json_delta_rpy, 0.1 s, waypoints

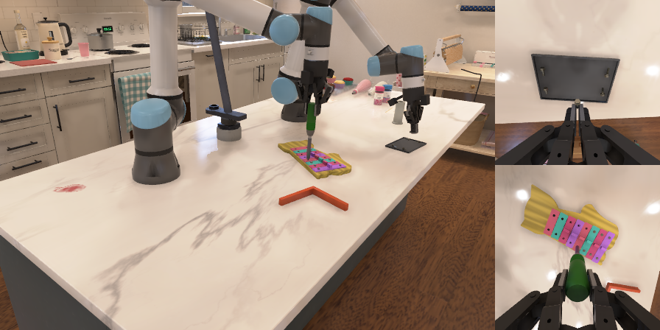R 392 -41 202, 0 0 -100, 100 -7 0, 29. L 605 377 78, 22 -5 -98, 10 99 -3, 3. Camera 980 -1115 516, -57 72 -39, 78 62 1

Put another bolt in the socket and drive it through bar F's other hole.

{"right": {"position": {"x": -0.5, "y": 0.7, "z": -4.0}, "rotation": {"roll": 0.1, "pitch": 0.0, "yaw": 0.0}, "grip": 0.00}, "left": {"position": {"x": -1.5, "y": -8.2, "z": 11.4}, "rotation": {"roll": -2.0, "pitch": 3.5, "yaw": 2.9}, "grip": 0.00}}
